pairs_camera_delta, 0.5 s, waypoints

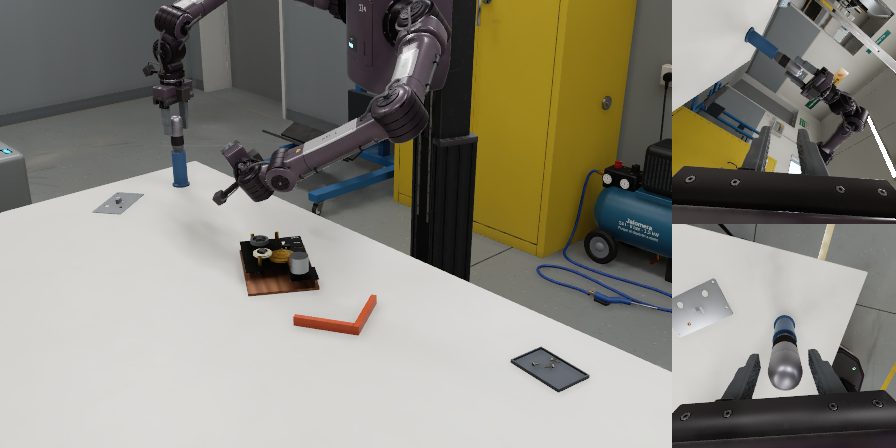R -430 -261 2295, 1 92 40, 51 -35 79, 56. L -244 -166 2030, -35 -37 86, -48 -72 -50, 31. Base. Camera 842, -1 -92 -40

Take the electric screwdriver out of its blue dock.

R: position x=+0 y=+26 z=+12 rotation rx=-0.1 ry=-0.1 rz=+0.2 | L: position x=+0 y=+0 z=+0 rotation rx=+0.1 ry=+0.0 rz=+0.1 | base forward=+0 left=+0 turn_left=+0.0
